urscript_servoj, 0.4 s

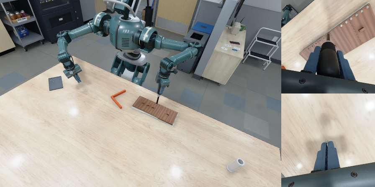R joints 70 37 -76 92 -91 89 -17, 461 -132 833, -15 20 -97, 92 -32 -21, 2. L joints 76 104 -73 123 -86 90 -27, 287 451 923, 0 0 -100, 73 68 0, 33. Torso joints 332. Base. Camera 1007 639 1612, -64 -29 -71, -49 87 9
servoj([1.2293, 0.6487, -1.3207, 1.6076, -1.5901, 1.5464, -0.2976]) # right
rq_move(251) # right
servoj([1.3192, 1.8091, -1.2761, 2.1458, -1.4934, 1.5791, -0.4787]) # left
rq_move(179) # left
set_torso([0.332])
set_base([0.000, 0.000, 0.0000])

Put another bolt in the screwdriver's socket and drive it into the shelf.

servoj([1.1611, 0.5446, -1.2792, 1.6632, -1.5980, 1.3824, -0.2791]) # right
rq_move(255) # right
servoj([1.3136, 1.8078, -1.2846, 2.1475, -1.5012, 1.5689, -0.4765]) # left
rq_move(255) # left
